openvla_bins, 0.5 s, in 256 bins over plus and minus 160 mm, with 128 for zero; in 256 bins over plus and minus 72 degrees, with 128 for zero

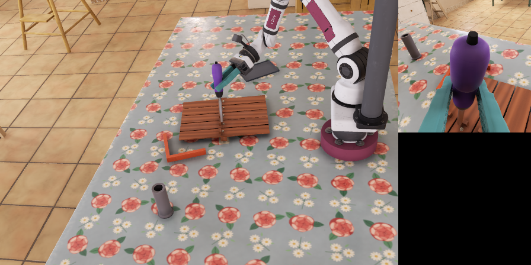R 59 -155 1429, -72 69 -9, -40 -30 86, 29. Camera 959, -14 -76 -64

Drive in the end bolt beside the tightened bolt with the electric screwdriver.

123 153 91 155 126 124 63
